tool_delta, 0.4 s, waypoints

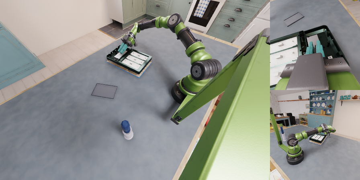R -111 465 665, -59 49 -65, -74 0 67, 13. Camera 533, 0 84 55, 100 0 0

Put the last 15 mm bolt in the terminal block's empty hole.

R496499499500523500500
